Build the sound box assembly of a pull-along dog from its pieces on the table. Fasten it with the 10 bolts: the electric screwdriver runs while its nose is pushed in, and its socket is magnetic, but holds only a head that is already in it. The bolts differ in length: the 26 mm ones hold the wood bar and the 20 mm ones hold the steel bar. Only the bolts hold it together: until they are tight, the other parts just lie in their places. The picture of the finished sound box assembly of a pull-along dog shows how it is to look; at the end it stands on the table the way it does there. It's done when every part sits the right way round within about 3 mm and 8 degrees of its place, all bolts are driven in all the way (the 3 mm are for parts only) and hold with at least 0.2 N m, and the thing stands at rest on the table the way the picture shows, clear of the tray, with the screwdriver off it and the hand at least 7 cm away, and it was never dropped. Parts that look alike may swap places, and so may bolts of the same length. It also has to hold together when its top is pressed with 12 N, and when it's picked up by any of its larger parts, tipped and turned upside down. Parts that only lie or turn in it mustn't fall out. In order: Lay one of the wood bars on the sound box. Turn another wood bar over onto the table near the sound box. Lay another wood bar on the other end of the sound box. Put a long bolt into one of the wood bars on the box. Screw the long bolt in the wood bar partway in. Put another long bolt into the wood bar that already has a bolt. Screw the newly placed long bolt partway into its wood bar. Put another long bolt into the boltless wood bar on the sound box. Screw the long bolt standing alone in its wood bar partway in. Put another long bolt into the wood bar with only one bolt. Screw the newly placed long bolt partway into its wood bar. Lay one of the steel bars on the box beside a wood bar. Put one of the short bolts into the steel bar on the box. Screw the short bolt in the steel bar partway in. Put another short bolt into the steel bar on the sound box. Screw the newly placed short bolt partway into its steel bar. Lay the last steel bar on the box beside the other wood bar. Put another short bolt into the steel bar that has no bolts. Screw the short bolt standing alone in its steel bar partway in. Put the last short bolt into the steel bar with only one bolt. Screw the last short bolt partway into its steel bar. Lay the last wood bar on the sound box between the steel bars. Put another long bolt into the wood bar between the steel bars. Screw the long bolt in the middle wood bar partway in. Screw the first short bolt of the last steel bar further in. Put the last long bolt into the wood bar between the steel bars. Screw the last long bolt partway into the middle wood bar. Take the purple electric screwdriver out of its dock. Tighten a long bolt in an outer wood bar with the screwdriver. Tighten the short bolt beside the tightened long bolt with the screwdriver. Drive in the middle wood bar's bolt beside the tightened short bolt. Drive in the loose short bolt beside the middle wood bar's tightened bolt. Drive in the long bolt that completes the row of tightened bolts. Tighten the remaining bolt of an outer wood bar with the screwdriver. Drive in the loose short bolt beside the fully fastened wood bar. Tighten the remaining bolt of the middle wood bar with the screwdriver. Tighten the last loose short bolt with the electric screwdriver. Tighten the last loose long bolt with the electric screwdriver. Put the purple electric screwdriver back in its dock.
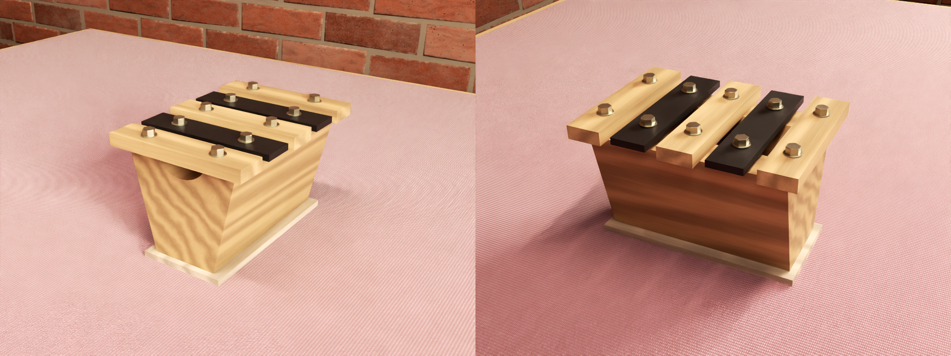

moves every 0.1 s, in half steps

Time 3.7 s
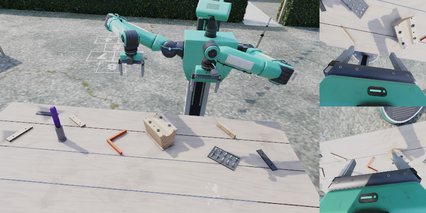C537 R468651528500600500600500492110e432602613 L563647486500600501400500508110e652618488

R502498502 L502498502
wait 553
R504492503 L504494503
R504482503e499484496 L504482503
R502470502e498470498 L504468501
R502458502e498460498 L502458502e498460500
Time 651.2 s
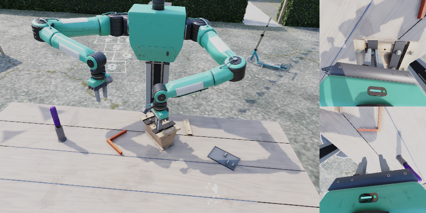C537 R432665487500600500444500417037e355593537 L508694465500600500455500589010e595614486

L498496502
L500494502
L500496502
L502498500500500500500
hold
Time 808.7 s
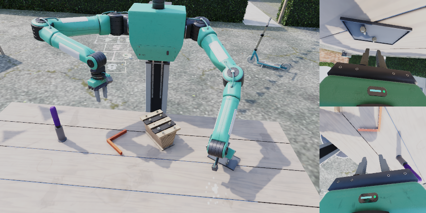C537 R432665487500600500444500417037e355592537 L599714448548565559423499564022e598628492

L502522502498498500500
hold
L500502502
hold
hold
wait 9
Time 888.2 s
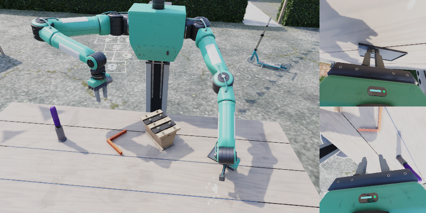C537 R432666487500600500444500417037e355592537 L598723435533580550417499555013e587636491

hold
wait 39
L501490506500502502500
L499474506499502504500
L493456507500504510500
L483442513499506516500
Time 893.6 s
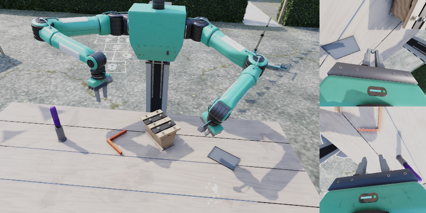C537 R432665487500600500444500417037e355592537 L565689456489592537455462581013e628618506

L419468550483524544500
L412470554483524546500
L410476556481524545500
L414482557478524543500
L416490555474522542500
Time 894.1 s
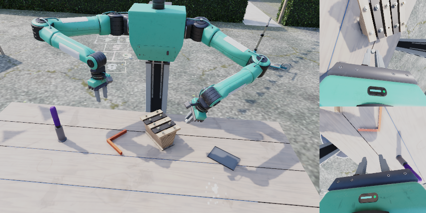C537 R432665487500600500444500417037e355592537 L542682470461588527490467594013e635622514

L416496553472522541500e512526523
L417502549472522541500
L423504542472518537500
L434506536476514530500
L452508529482512521500
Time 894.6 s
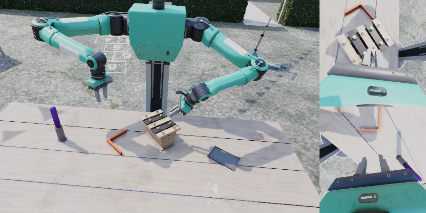C537 R432665487500600500444500417037e355593536 L521682482437576515514492599013e637630519

L470510521487508514500
L484514511492504509500
L493518505
L498522502500500502500
L500516502
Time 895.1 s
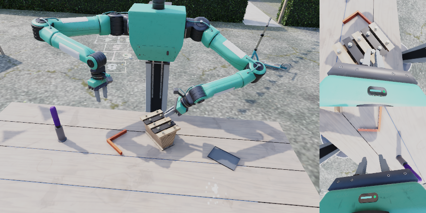C537 R432665487500600500444500417037e355593536 L517687485432572513518500598013e636634521

L502506502
hold
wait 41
L500500502
L500502500498500500500
L500506500496500499500
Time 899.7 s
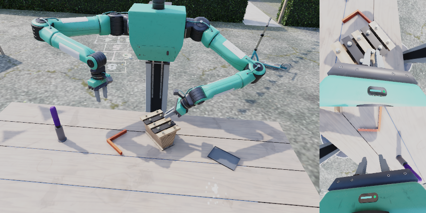C537 R432666487500600500444500417037e355593536 L517688484432572513518500598013e636635521

L500508500494500501500
L500506502
hold
L500502500
hold
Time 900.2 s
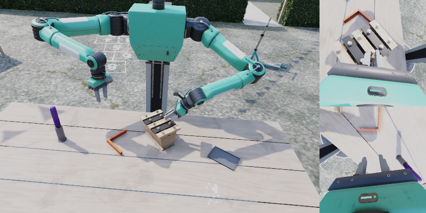C537 R432665487500600500444500417037e355593536 L517690484431572511518503598013e636635521

L501500504
L501500504
hold
L500500502
L500502502
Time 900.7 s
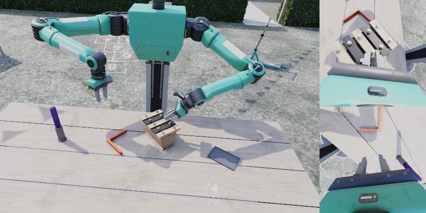C537 R432666487500600500444500417037e355593536 L517690484431572511518503598013e636635521

L500504502
L500504502
L500506502
L500506502
L502506502
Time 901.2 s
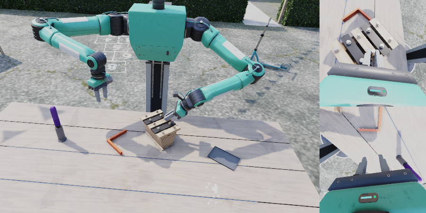C537 R432666487500600500444500417037e355593536 L517692484431572511518503598013e635636521

L502506502
hold
hold
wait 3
L500498502500500500514
L500498502500500500507
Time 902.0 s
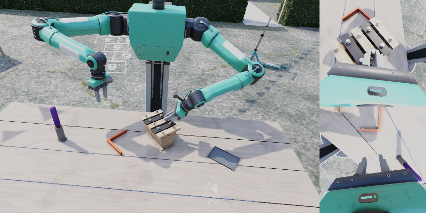C537 R432666487500600500444500417037e355593536 L517693484431572511518503598019e635637522

hold
hold
hold
hold
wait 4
L502498502500500498505
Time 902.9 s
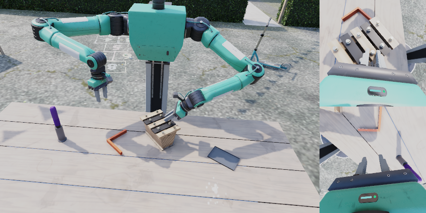C537 R432666487500600500444500417037e355593536 L517693484431572511518503598020e635637522

L500498500498500487500
L498496500494500477500
L498494502494500468500
L500496502494500466500e468476453
L500496502494500466500
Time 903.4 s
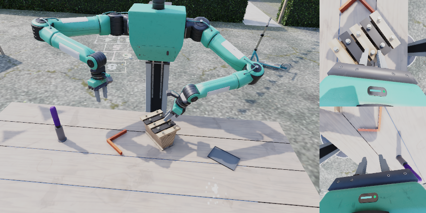C537 R432666487500600500444500417037e355593536 L517693484448585508519502598025e631633514

L502496500494500466500
L502496502494500466500
L502498502496500467500
L500498502494500466500
L499500504494500466500
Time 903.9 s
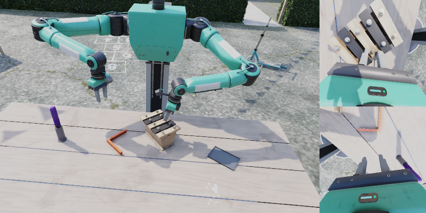C537 R432666487500600500444500417037e355593537 L517692484477597503519501598025e619629503

L499500504494500466500
L502500502494500466500
L502500502496500477500
hold
hold
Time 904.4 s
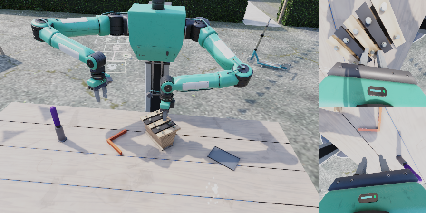C537 R432666487500600500444500417037e355593537 L517693484500600500519500598025e608627495

hold
hold
hold
hold
L502498502
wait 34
L502498502500500500482
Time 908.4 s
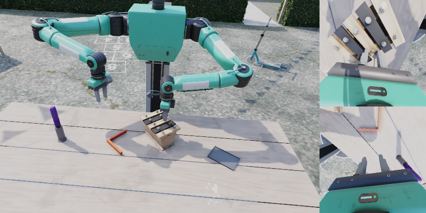C537 R432666487500600500444500417037e355593537 L517693484500600500519500598025e608627495

hold
hold
L502500500
hold
L502502500
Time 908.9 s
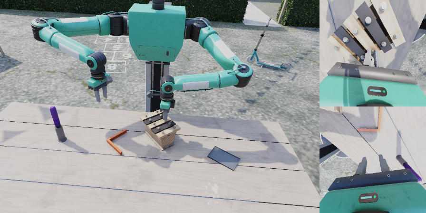C537 R432666487500600500444500417037e355593537 L517693484500600500519500598010e608627495

hold
L502502502
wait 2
L502504502500504500500
L502502502500536500500
L502502502500570500500
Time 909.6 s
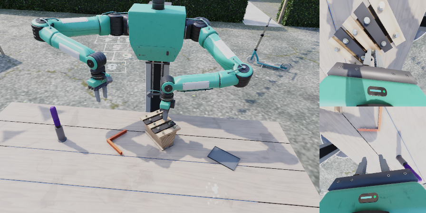C537 R432666487500600500444500417037e355593537 L517693484500600500530500595010e608626495

L502502502500588500500
L502502502500594500500
L502502502500594498500
L502502502500592498500
L502504502500592500500
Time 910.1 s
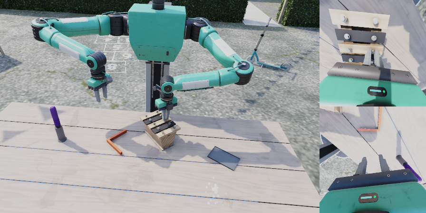C537 R432666487500600500444500417037e355593537 L517693484500600501591499541010e608622493

L502502502500592500500
L502502502498594500500
L500502502500592500500
L502502502500594500500
L502500502500592500500
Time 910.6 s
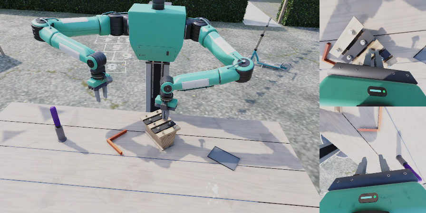C537 R432666487500600500444500417037e355593537 L517693484501600500590500457009e607617492

L502500502500592500500
L502502502500592500500
L502502502500592502500
L502502502500592500500
L502502502500592500500
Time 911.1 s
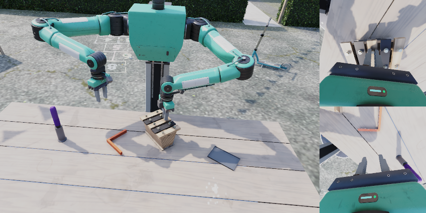C537 R432665487500600500444500417037e355593537 L517693484500600500525500403009e606613491

L502502502500592500500
L500502502500592500500
L500502502500592500500
L500502502500590500500
L502502502500590500500
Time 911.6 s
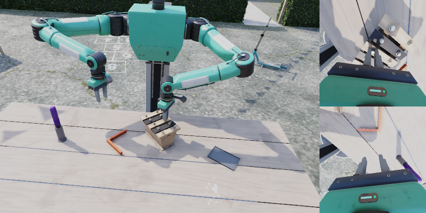C537 R432666487500600500444500417037e355593537 L517693484500600500443500418009e605609490

L502502502502592500500
L502502502502594500500
L500502502500592500500
L499502504500592500500
L501502504500592500500
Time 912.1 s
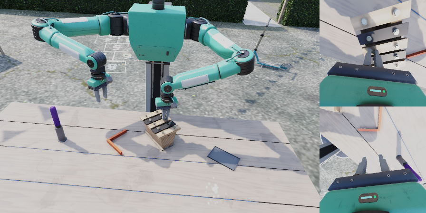C537 R432666487500600500444500417037e355593537 L517693484500600500401500490009e604606489

L502502502500592500500
L502502502500592500500
L502502502500592500500
L502504502500592500500
L502504502500592500500
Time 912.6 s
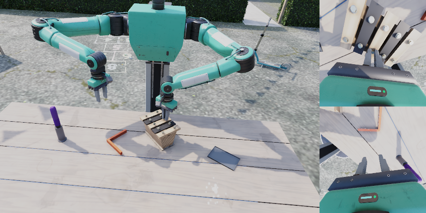C537 R432665487500600500444500417037e355593537 L517693484500600500428500569009e603602488

L502502502500592500500
L502502502500576500500
L502502502498542500500
hold
hold
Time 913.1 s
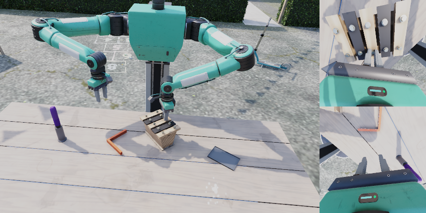C537 R432666487500600500444500417037e355593537 L517693484500600500474500596009e602600488

hold
L502500502
L501496504
L503494505
L503492505
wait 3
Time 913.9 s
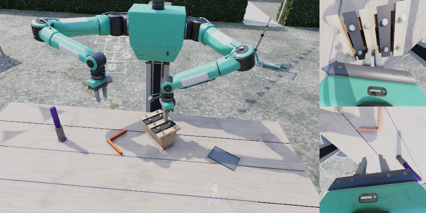C537 R432666487500600500444500417037e355593537 L517693484500600499473501596009e602600488

hold
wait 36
L501494504502500498513
hold
hold
L502498500
